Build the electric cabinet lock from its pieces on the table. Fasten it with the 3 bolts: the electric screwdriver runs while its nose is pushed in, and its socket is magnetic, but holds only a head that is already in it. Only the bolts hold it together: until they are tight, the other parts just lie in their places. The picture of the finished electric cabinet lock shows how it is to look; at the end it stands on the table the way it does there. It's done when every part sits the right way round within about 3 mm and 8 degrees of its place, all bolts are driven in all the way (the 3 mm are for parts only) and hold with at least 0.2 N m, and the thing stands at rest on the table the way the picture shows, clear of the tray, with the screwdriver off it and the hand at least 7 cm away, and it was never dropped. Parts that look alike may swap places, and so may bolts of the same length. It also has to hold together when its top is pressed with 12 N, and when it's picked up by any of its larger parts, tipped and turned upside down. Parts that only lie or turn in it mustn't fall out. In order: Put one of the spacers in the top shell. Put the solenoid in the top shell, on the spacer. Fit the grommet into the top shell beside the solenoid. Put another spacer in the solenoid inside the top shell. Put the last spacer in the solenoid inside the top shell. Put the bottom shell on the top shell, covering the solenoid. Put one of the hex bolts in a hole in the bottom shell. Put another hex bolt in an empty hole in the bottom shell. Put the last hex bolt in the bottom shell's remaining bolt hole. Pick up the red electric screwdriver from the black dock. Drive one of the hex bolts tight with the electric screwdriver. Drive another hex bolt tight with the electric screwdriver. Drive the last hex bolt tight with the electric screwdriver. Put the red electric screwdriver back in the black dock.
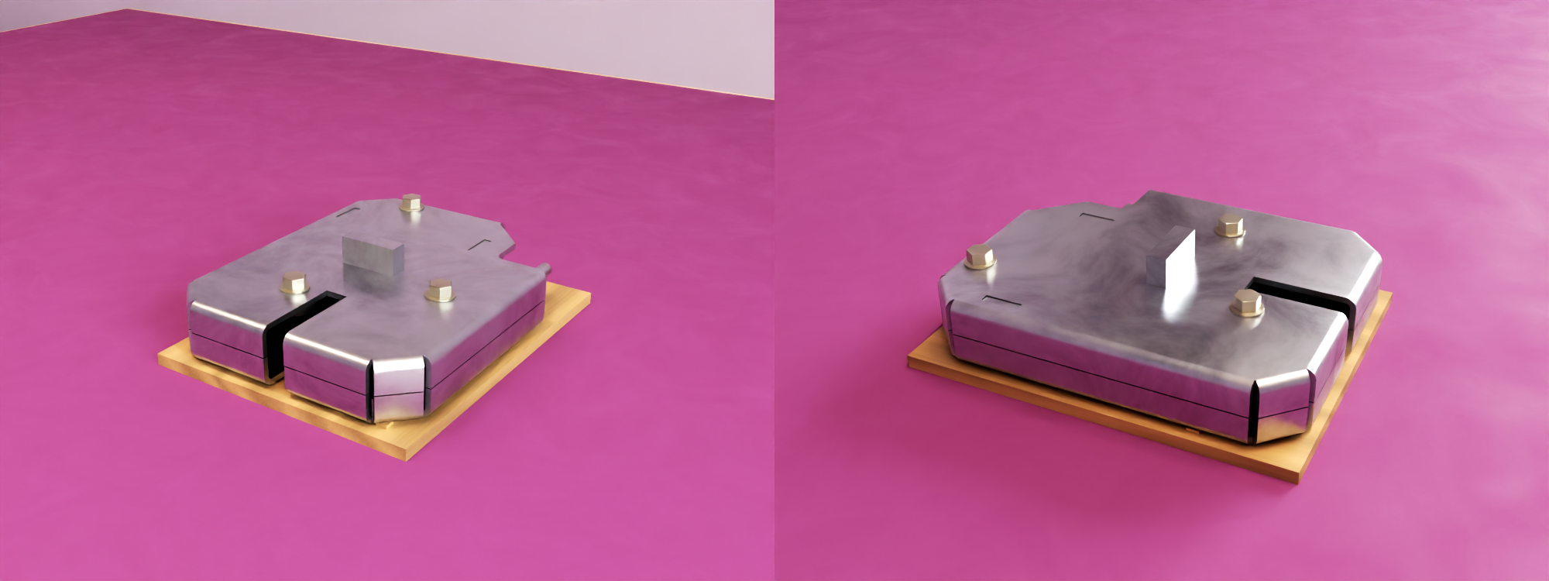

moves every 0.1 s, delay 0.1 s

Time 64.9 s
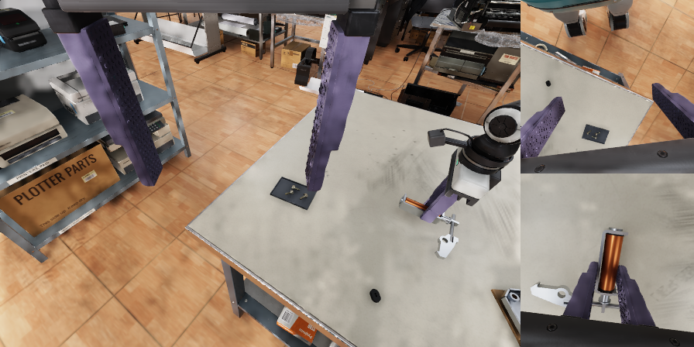C545 R599624340498600508560495580028e623536267 L492541291500600500400500505128e422500296

R509497482498518501500
R508497482498517501500
R508496483499517501500
R509496483499518501500
R509496483499518502500
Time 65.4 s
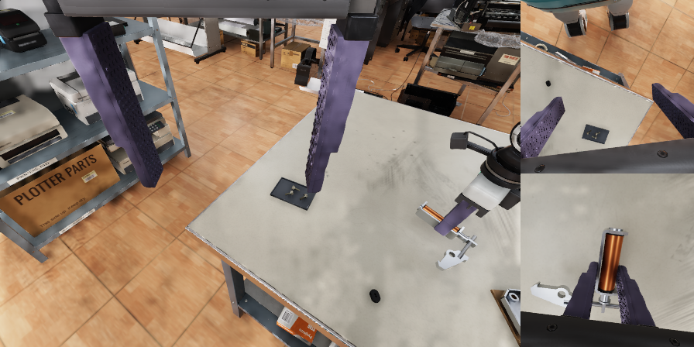C545 R603623331499600507582497558028e627535260 L492541291500600500400500505128e422500296

R508496483499518502500
R509495483498518501500
R509495483498517501500
R508496483499517501500
R508496483499518501500
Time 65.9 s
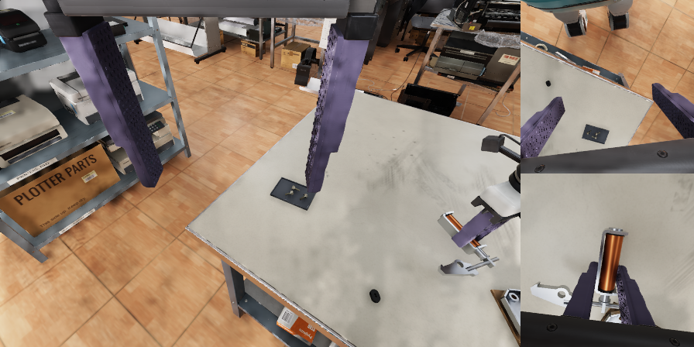C545 R608621322499600505597500526028e631536250 L492541291500600500400500505128e422500296

R508496483499518501500
R508497483499517501500
R508498483499517501500
R508498483499518501500
R509498483499518501500
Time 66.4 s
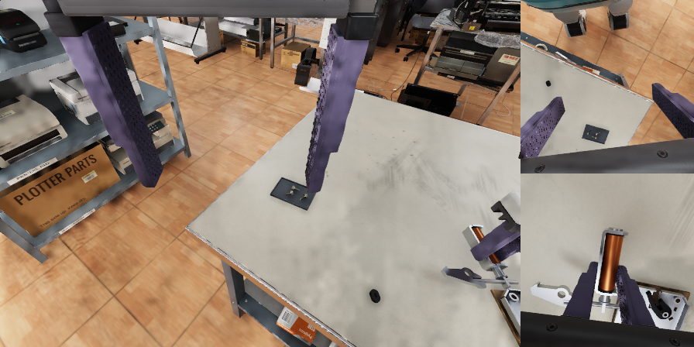C545 R613620312499600504599501488028e635537238 L492541291500600500400500505128e422500296

R509498482499518501500
R509499482499518501500
R509499483499518501500
R508499483499517501500
R508498483499517500500
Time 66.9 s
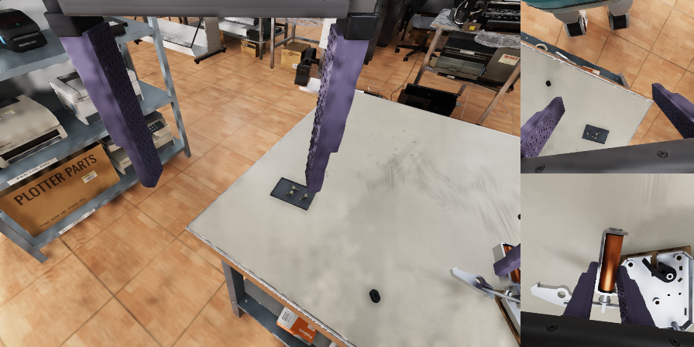C545 R618620303499600503590502457028e636538230 L492541291500600500400500505128e422500296

R508498483499518500500
R508498483499518501500
R509499483499518501500e499507481
R509499483499518501500
R509499483499517501500
